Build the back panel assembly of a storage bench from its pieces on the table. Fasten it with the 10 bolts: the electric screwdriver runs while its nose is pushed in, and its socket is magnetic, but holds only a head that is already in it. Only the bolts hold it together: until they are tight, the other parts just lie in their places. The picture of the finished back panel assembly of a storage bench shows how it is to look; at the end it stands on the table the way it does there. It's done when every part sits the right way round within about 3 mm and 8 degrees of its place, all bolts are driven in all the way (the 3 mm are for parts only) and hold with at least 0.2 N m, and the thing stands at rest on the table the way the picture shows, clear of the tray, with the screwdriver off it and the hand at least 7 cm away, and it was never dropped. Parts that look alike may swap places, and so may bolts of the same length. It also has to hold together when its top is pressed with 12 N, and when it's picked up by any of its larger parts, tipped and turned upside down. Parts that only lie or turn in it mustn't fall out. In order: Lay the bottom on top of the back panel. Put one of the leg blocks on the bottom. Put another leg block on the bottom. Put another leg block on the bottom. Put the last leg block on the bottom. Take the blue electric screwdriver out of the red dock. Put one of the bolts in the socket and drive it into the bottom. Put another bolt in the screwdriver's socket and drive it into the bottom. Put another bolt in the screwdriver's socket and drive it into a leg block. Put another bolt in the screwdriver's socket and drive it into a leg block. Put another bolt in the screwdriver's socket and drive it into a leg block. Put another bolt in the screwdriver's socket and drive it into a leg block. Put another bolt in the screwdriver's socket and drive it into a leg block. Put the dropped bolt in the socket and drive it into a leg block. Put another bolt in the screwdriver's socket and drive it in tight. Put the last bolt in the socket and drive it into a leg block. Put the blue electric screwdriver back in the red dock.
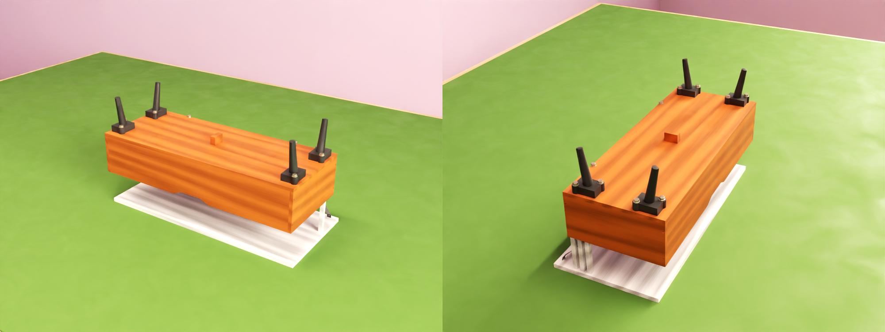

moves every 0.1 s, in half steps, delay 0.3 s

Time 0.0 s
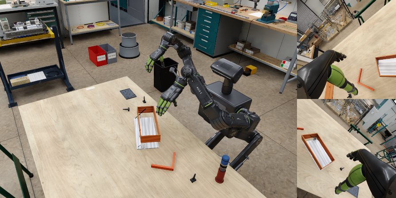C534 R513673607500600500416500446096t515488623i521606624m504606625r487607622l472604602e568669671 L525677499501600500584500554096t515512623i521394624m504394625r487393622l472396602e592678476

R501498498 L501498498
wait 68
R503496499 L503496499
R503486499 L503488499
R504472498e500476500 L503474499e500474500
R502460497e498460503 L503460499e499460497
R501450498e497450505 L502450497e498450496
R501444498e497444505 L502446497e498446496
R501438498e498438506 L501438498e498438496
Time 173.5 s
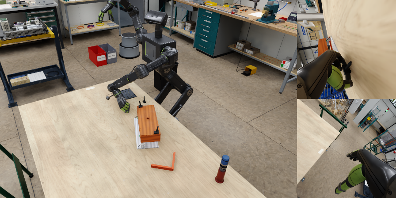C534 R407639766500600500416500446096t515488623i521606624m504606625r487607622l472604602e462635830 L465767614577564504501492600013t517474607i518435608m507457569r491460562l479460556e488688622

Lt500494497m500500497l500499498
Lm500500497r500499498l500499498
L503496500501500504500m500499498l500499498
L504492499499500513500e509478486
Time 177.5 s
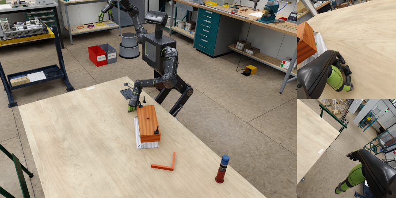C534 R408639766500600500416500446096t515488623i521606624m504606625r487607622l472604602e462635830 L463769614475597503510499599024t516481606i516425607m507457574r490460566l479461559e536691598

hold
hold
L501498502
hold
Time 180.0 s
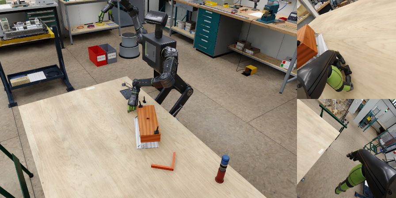C534 R408639766500600500416500446096t515488623i521606624m504606625r487607622l472604602e462635830 L463769614481598502509500600024t516480606i516425607m507457574r490460566l479461559e532691599

Lt500497500i500505500
Li500505500
Lt500497500i501505500
Lt500501500i500501500
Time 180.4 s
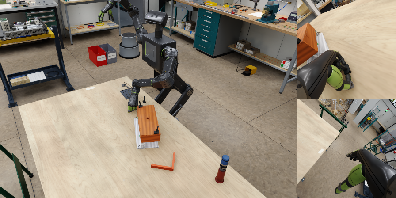C534 R408639766500600500416500446096t515488623i521606624m504606625r487607622l472604602e462635830 L463770614481598501507500600018t517477606i517431607m507457574r490460566l479461559e531691599

Lt500499499i500502499m500500499r500500499
Lt500497499i500504498m500500497r500500497l500500498
Lt500494498i501505497
Li501505498m500500497r500500497l501500497
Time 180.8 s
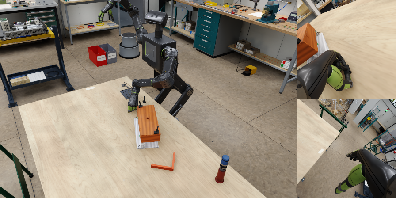C534 R408639766500600500416500446096t515488623i521606624m504606625r487607622l472604602e462635830 L463770614481598501507500600014t517475606i518435608m507457574r490460566l479461559e531691599

Lt500494498i501507497m500500497r500500497l501500497
Lm500500497
Lm500500497r500500497l500500498
Lt500495498m500500497r500499497l500500498
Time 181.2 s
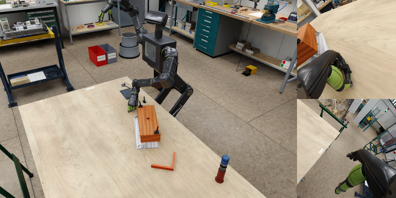C534 R408639766500600500416500446096t515488623i521606624m504606625r487607622l472604602e462635830 L463770614481598501507500600013t517473606i517434608m507457571r490460563l479461557e531691599

Lm500500497l500500498
Lm500500497r500499497l500499498
Li501508497m500500497
Lm500499498r500499498l500499499
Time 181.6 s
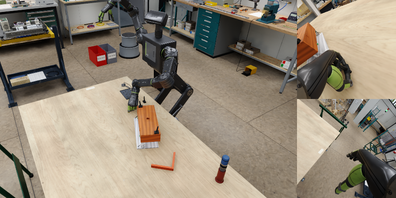C534 R408639766500600500416500446096t515488623i521606624m504606625r487607622l472604602e462635830 L463770614481598501507500600012t517473606i517434608m507457567r490460560l479461554e531691599

Ll500499499
Lm500499499r500499499
Lm500499499r500499499l500499499
hold
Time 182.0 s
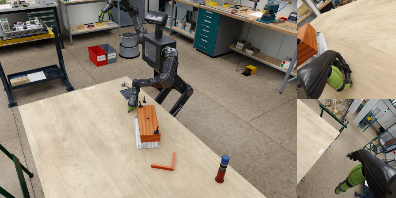C534 R408639766500600500416500446096t515488623i521606624m504606625r487607622l472604602e462635830 L463770614481598501507500600013t517473607i517434608m507455563r490458556l479459551e531691599

Ll500499499
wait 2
L501488502e497488500
L501468502
L498450504500510500500
L499442508500524500500
L497440512500534500500
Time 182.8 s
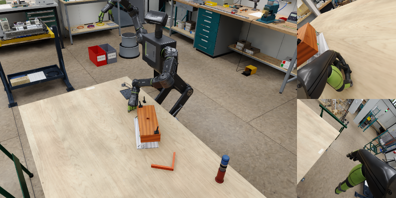C534 R408639766500600500416500446096t515488623i521606624m504606625r487607622l472604602e462635830 L463769614481598501507500600013t517473607i517434608m507455563r490457556l479458550e531690599

L496442515500540500500
L497444517500544500500e538464495
L496446518500546500500
L494450519500546500500
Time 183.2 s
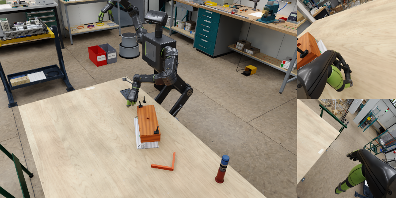C534 R408639766500600500416500446096t515488623i521606624m504606625r487607622l472604602e462635830 L463757616482598504523500597013t517473607i517434608m507455563r490457556l479458550e536684597

L492452520500546500500
L491456519500546500500
L492456516500546500500
L492456516500546500500e530476503
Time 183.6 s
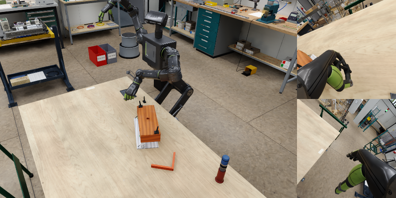C534 R408639766500600500416500446096t515488623i521606624m504606625r487607622l472604602e462635829 L461746621485598510554500584013t517473607i517434608m507455563r490457556l479458550e545677597

L493456517500548500500
L494454519500548500500
L494454519500546500500
L495460516502542499500
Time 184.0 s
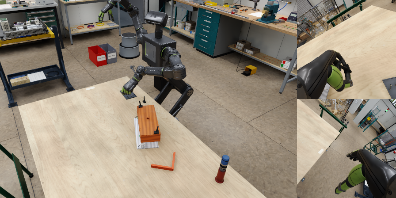C534 R408639766500600500416500446096t515488623i521606624m504606625r487607622l472604602e463635829 L460736625489598514580500560013t517473607i517434608m507455563r490457556l479458550e552673597

L495466514502538499500
L495474511500528500500
L497482507498520501500
L498488504501512502500e500490500
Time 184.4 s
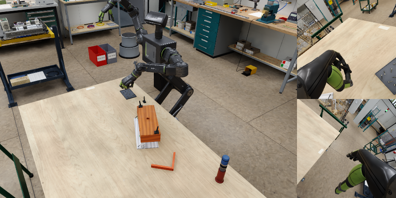C534 R408639766500600500416500446096t515488623i521606624m504606625r487607622l472604602e463635829 L458727629495598518596499529013t517473607i517434608m507455563r490457556l479458550e555670598

hold
L500500500500500500500
L503502500
hold
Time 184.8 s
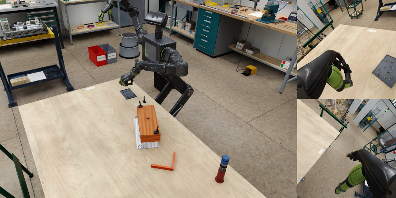C534 R408638766500600500416500446096t515488623i521606624m504606625r487607622l472604602e462635829 L458722631498598519599500512013t517473607i517434608m507455563r490457556l479458550e554667598

hold
hold
hold
B500501500
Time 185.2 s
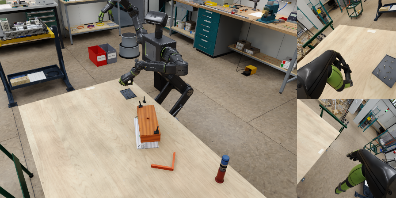C534 R408639766500600500416500446096t515488623i521606624m504606625r487607622l472604602e462635829 L458722631498598518599500512013t517473607i517434608m507455563r490457556l479458550e554667598

B498507500
B495518500
B492530500
Lt499495498 B489540500
B487549499
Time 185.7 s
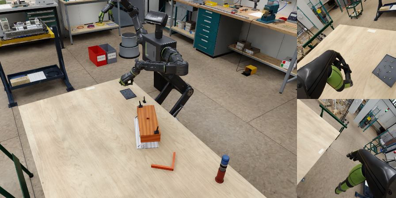C534 R408639765501600500416500446096t515488623i521606624m504606625r487607622l472604602e463635829 L459722631498598518599499512013t517473607i517434608m507455563r490457556l479458550e555667597

B485555499
B484558500
B484559500
B485557500
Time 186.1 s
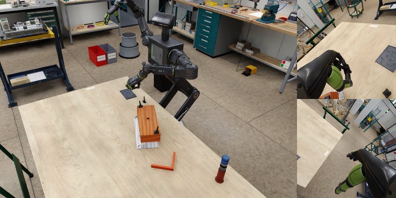C534 R424639751500600500416500446096t515488623i521606624m504606625r487607622l472604602e477634817 L474722617498598518599500512013t517473607i517434608m507455563r490457556l479458550e569668585

B485554500
B487547500
B490538499
B493528499
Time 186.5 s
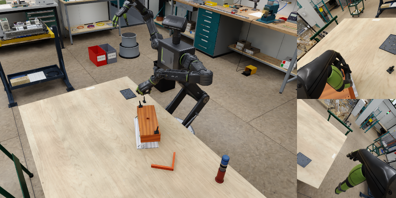C534 R444639733500600500416500446096t515488623i521606624m504606625r487607622l472604602e496635799 L494722599498598518599500512013t517473607i517434608m507455563r490457556l479458550e588667567

B495516500
hold
hold
hold
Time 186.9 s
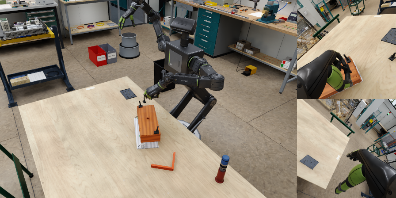C534 R457638722500600500416500446096t515488623i521606624m504606625r487607622l472604602e510635787 L506722588498598519599500512013t517473607i517434608m507455563r490457556l479458550e601667555

hold
hold
hold
hold
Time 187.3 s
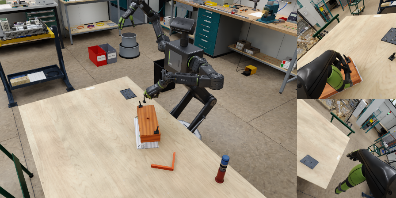C534 R456639724500600500416500446096t515488623i521606624m504606625r487607622l472604602e511635786 L505722589498598518599500512013t517473607i517434608m507455563r490457556l479458550e602667555

hold
hold
hold
hold
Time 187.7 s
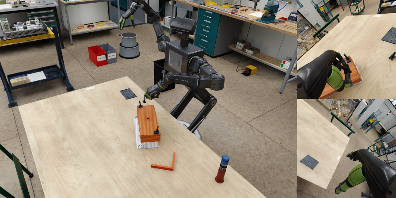C534 R456639723500600500416500446096t515488623i521606624m504606625r487607622l472604602e511635786 L506722588498598518599500512013t517473607i517434608m507455563r490457556l479458550e602667555

hold
hold
hold
hold
hold
hold
hold
Lt500495498
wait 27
L500508500
L498526501
L496546501
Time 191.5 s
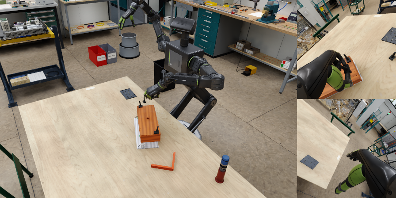C534 R456639723500600500416500446096t515488623i521606624m504606625r487607622l472604602e511635786 L506722588498598518599500512013t517473607i517434608m507455563r490457556l479458550e602667555

L496560501
L497558502
L498542501500500500500
L500522500
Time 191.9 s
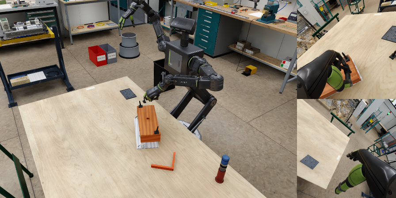C534 R456639723500600500416500446096t515488623i521606624m504606625r487607622l472604602e511635786 L505728588498598518599500512013t517473607i517434608m507455563r490457556l479458550e601669554

L501508502
hold
hold
hold
